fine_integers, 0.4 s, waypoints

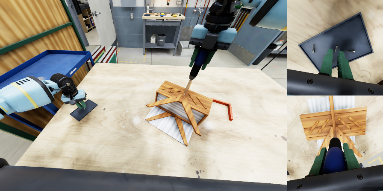R 545 -188 349, 0 0 -100, -42 -91 0, 34. L 542 424 32, 1 -1 -100, -38 93 -1, 12. Base. Head 3 48. Camera 194 4 545, 67 4 -74, 5 -100 0
54514,-18831,34931,30659,-6815,34,3426,54152,42399,3198,-6021,30787,-107,1179,0,0,0,547,8349

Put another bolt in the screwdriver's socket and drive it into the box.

54525,-18644,34550,30656,-6807,32,2434,54143,42404,3199,-6016,30788,-104,1179,-2,-5,0,547,8349
